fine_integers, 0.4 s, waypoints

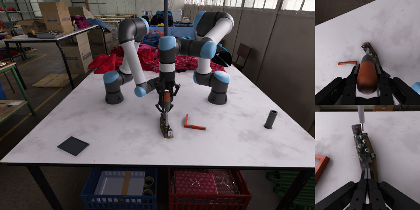R 348 -10 51, 69 0 -73, -1 -100 0, 0. L 485 3 258, 2 1 -100, -32 -95 -2, 35. Camera 1267 -17 686, -85 -3 -52, -3 100 -1
34774,-986,5139,29169,-127,11615,0,48532,309,25801,-30825,5045,-297,3508

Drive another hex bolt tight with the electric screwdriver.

34779,-990,4645,29208,-81,11490,0,47800,676,25384,-30825,5047,-299,2591
